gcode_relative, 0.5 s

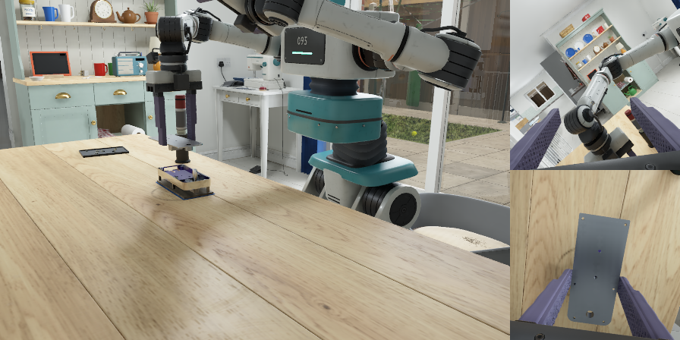R 507 1 888, -1 0 -100, -98 -20 1, 69. L 432 140 1180, -1 -100 0, -86 1 -50, 106. Base. Camera 849 1120 1112, -43 -86 -26, -90 45 0

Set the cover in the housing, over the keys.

T1 G91 G1 X-9.4 Y19.7 Z-33.2 A-0.1 B-0.1 C-4.6 S60.3
